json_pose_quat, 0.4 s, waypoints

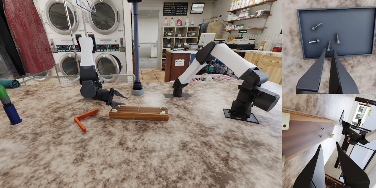R 321 -73 860, -6 93 -37, -42 31 85, 28. L 372 527 789, -23 20 -95, 64 77 0, 14. Camera 922 -11 1167, -91 4 -41, 5 100 -1
{"right": {"position": [0.321, -0.073, 0.860], "rotation": [0.095, -0.196, 0.803, 0.554], "gripper": 0.028}, "left": {"position": [0.372, 0.527, 0.789], "rotation": [0.141, -0.338, -0.929, -0.054], "gripper": 0.014}}

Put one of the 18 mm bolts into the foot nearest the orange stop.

{"right": {"rotation": [0.096, -0.197, 0.803, 0.554]}, "left": {"position": [0.370, 0.528, 0.777], "rotation": [0.144, -0.347, -0.925, -0.054]}}
